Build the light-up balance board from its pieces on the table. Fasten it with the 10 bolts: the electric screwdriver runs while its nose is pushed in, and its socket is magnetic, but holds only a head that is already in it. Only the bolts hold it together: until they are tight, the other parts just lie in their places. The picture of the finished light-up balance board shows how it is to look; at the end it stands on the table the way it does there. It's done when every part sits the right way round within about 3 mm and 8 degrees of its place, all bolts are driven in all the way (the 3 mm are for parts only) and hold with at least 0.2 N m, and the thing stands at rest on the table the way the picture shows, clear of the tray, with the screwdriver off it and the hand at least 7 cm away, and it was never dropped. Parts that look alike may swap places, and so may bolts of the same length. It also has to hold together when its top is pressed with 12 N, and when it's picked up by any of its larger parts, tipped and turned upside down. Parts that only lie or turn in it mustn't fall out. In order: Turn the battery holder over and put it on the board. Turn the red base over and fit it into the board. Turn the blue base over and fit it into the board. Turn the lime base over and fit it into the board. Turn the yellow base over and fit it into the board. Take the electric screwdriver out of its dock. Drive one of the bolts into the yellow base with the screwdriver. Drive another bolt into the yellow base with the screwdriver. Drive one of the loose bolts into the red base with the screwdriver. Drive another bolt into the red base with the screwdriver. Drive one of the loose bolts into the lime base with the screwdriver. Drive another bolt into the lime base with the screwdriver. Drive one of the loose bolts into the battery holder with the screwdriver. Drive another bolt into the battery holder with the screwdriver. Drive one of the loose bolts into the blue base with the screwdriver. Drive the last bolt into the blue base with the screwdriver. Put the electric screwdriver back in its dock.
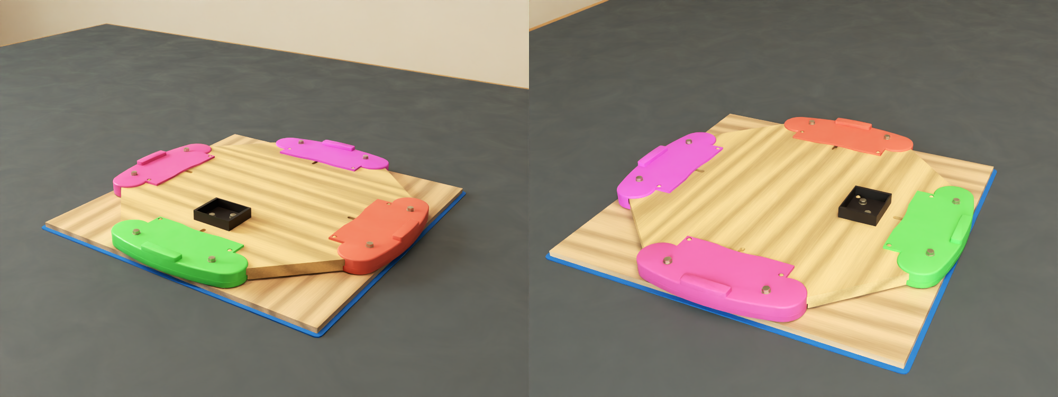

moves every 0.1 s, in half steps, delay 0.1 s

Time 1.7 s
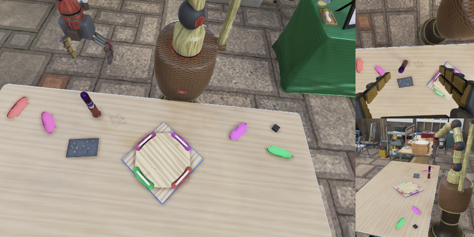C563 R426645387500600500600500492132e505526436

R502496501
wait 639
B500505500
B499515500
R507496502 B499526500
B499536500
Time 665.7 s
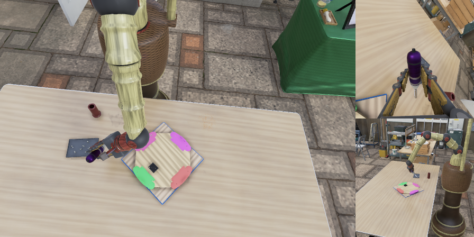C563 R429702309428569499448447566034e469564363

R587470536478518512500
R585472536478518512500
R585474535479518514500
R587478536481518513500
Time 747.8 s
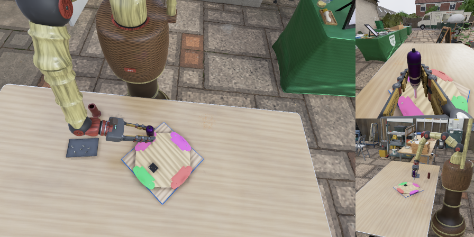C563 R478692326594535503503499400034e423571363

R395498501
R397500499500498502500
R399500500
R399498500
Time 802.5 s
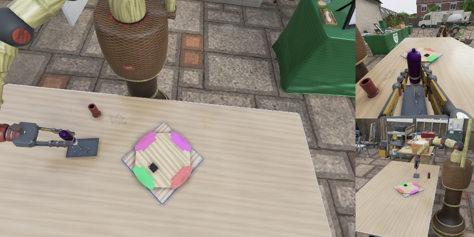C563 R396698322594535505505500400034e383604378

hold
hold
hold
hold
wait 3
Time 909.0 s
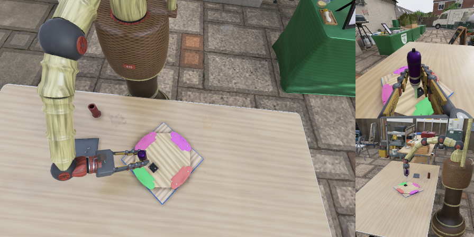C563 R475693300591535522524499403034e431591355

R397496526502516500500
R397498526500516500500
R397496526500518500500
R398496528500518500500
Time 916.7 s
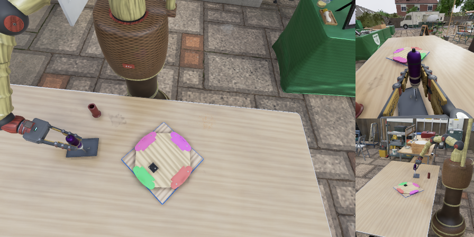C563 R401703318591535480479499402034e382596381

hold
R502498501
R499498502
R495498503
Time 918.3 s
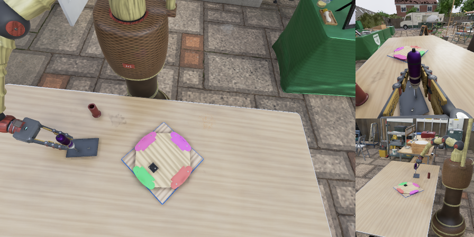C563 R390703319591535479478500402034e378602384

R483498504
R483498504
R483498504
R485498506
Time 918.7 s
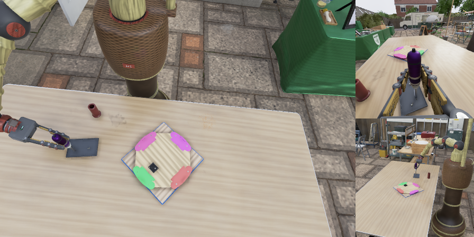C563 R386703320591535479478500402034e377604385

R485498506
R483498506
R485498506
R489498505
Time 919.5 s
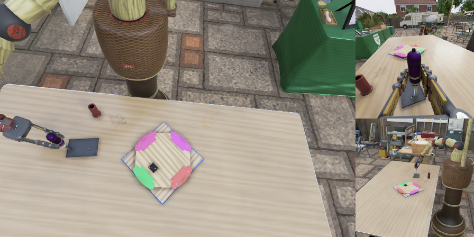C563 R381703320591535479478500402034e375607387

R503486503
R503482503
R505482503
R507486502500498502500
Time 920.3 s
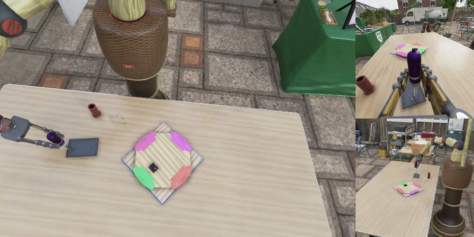C563 R383700320590541485483501402034e376601385

R537494491512480524500
R537498491513478526500
R535500491513478526500
R535504493514478523500
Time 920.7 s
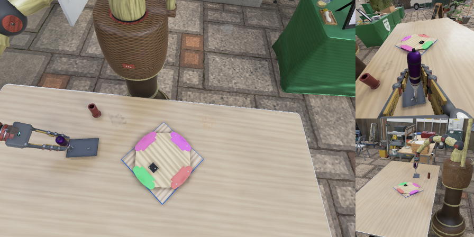C563 R391701317581558505499510401034e386591376

R536504495514478523500
R536504497513478526500
R537506499513478526500
R535506500513478526500
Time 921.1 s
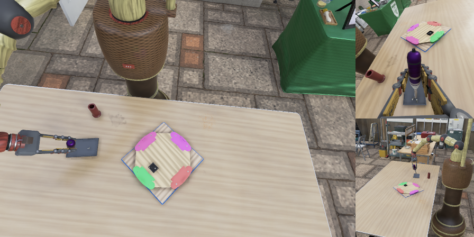C563 R398703316569569521510520402034e393588370

R535510501515478525500
R533512502515478525500
R533516502512478524500
R534516504512478524500
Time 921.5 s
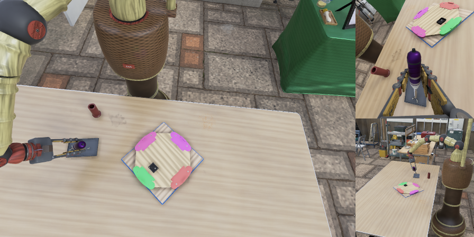C563 R406707316548578540522534409034e408587362

R532516506513478526500
R531518509515476525500
R530518511515476525500
R530520513515478525500
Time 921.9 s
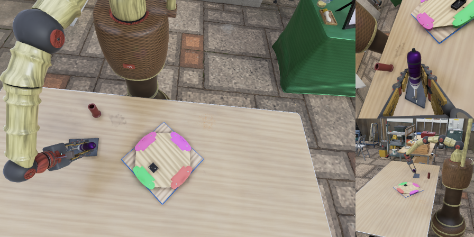C563 R411712317529579553529546416034e417589358

R528520514513478526500
R529522516512478524500
R525522517512478524500
R521524517514478523500
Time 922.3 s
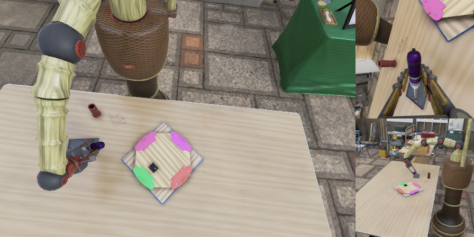C563 R417717319505577564532559426034e429594354

R515520517512482522500
R512516516509486518500
R507510511507490511500
R504506509503494505500
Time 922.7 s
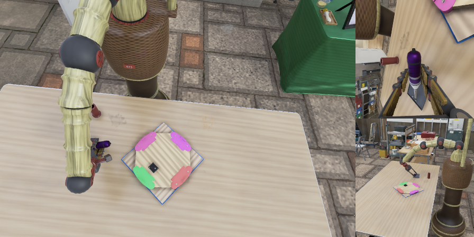C563 R420722322486571569531570435034e439601352

R501500504501498504500
hold
hold
hold
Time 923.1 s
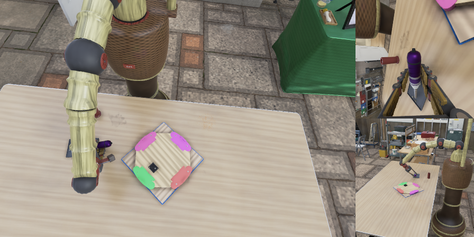C563 R420723322483570570530571436034e442604352

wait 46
R497496503
R489498505500498500500
R483500504
R480500503
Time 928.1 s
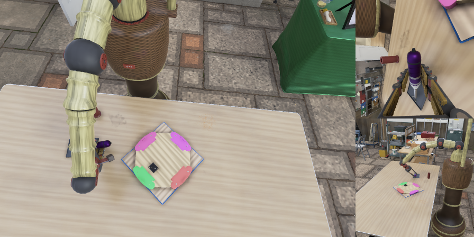C563 R419724322483569570531571437034e441604352

R484500502
R488500503
R493500504
R495498503
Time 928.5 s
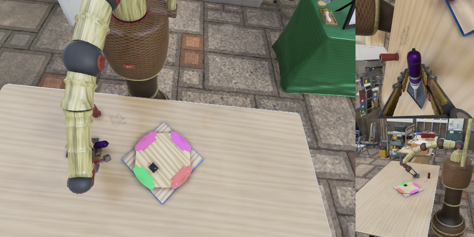C563 R415725322483570570531571437034e439606353

R492496502
R490494502
R490494502
R492496502
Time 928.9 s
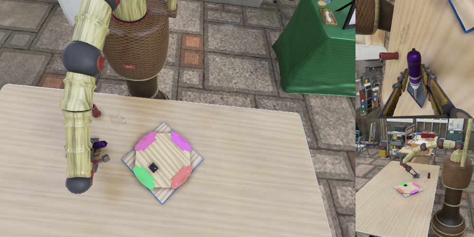C563 R414725322483570570531571437034e438607353

R494496501
R496496501
R496494501
R497496503
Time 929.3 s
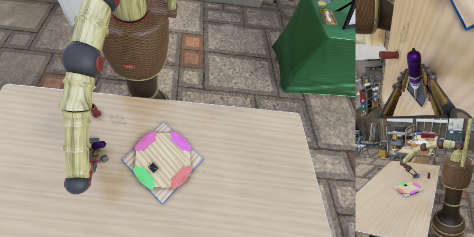C563 R413725322482569570531571437034e438608353

R497496505
R497496505
hold
R497496503
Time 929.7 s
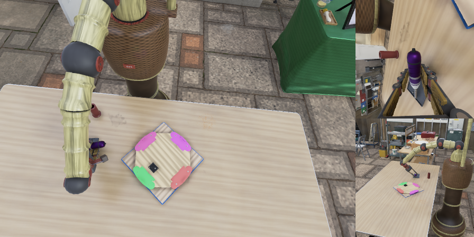C563 R412725322482569570530571437034e437608353

hold
hold
R499496504
R501494504
R505492505
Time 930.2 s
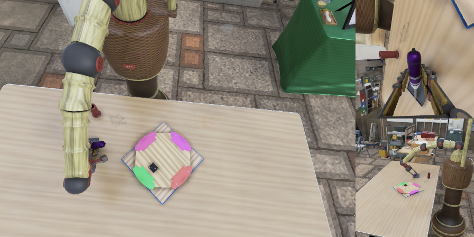C563 R412725322482569570530571437034e437608353

R512490505
R514488505
R517486504
R517486504
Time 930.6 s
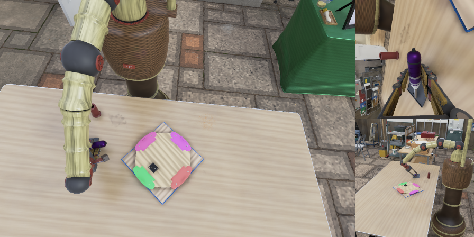C563 R414724322482570570531571437034e438606353

R517488504
R516490504
R509492504
hold
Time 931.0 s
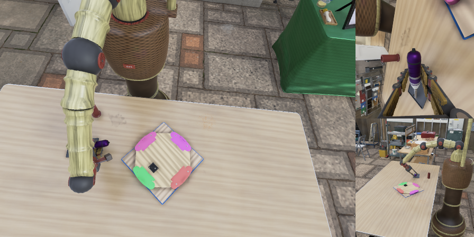C563 R418723323482570570531571437034e440603352

hold
hold
hold
hold
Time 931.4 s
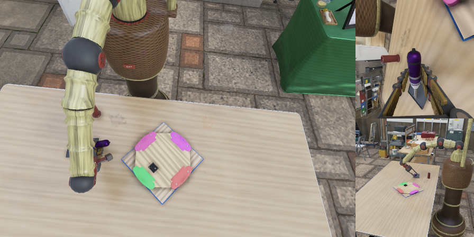C563 R418723323483570570531571437034e440603352

hold
hold
hold
hold
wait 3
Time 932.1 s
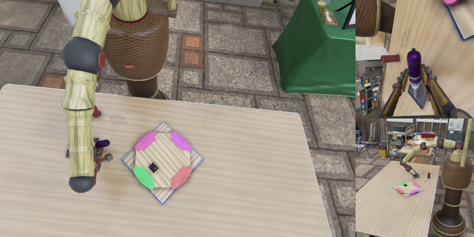C563 R418723323483570570531571437034e440603352

hold
hold
hold
hold
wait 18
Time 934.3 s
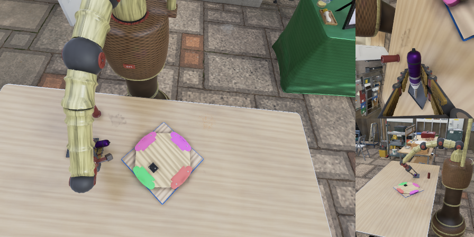C563 R418723323483570570531571437034e440603352

hold
hold
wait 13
R502492501500500498500
R508486498499502496500
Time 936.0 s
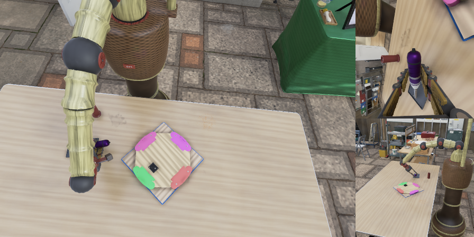C563 R418723323483570570531571437034e440603352

R519476493500504492500
R533466490499506486500
R548456484497508480500
R560446477496510474500
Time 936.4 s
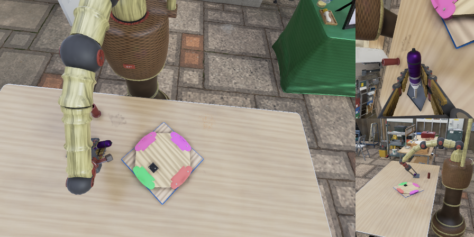C563 R423719320490571569535568435034e440601352

R566444475495510470500
R566444475494510468500
R566448475494512468500
R564450476494512468500
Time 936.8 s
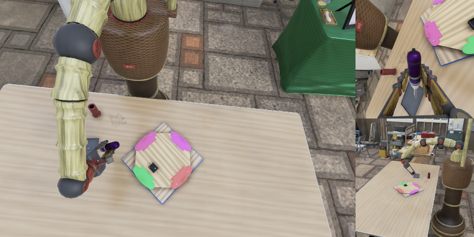C563 R437708315510574566543557430034e441592352

R562452476496512466500
R561456479496512466500
R559460479496512468500
R557462482494512468500
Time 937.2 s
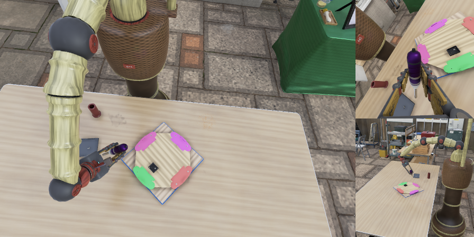C563 R450700309533571562549543424034e440588352

R557466482494512468500
R556470484494512467500
R556476484496512466500
R556478484496512468500
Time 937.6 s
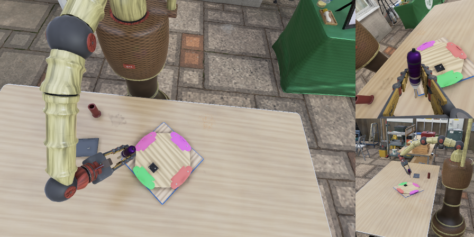C563 R462694305553564556551528419034e439587352

R553482483496512468500
R551484483494512467500
R550488486494514467500
R550492487494514468500
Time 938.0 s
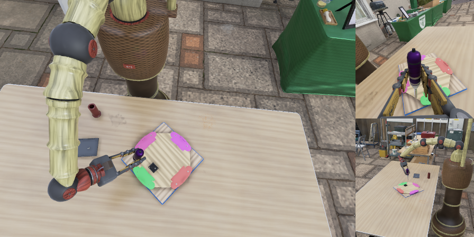C563 R474691301571551548549514414034e438592352

R545498491495512472500
R538504495496508476500
R528510497498506482500
R518514500499504488500
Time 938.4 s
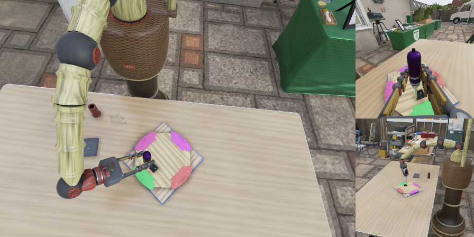C563 R483692298583538541544501410034e438601352

R509510502498504492500
R501506504
R499500504
hold
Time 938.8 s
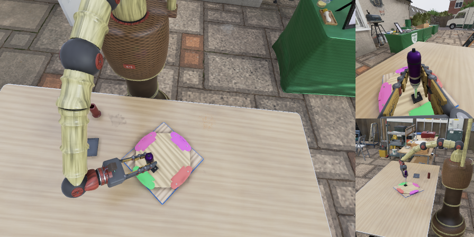C563 R484695298585535540543499410034e438604352

hold
R499494502
hold
hold
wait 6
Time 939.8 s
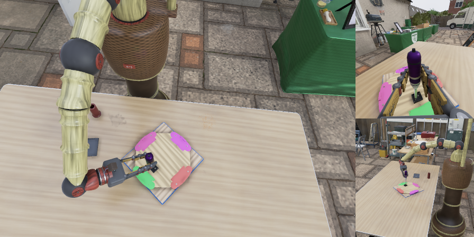C563 R485695298585535540543499410034e438604352

hold
hold
hold
hold
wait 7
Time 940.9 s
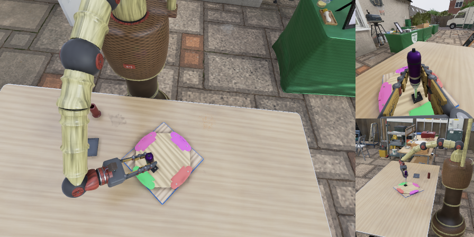C563 R485695298585535540543499410034e438604352

hold
hold
hold
hold
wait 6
